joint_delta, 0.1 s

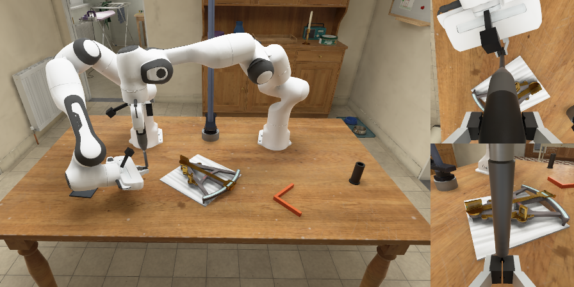R joints -52 45 43 123 30 80 36, 474 -260 122, -49 85 -18, 87 50 0, 1. L joints 32 44 41 64 -27 81 -8, 469 -254 324, 0 1 -100, -97 -24 0, 37. Camera 1387 28 822, -85 0 -53, -1 100 1

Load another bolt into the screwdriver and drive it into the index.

R500500500500500500500499 L488502520505487500360490
